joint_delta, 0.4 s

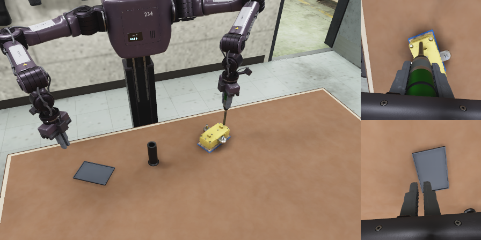R joints 85 75 -90 96 -78 2 61, 470 -400 942, 9 11 -99, -77 64 0, 8. L joints 113 60 -123 111 -73 7 48, 439 291 950, -1 -2 -100, 100 0 -1, 29. Torso joints 756. Base. Camera 1359 -214 1736, -72 23 -65, 31 95 -1

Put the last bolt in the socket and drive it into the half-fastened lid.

R500498500498500500500501 L488495498493510494498471 B500500500
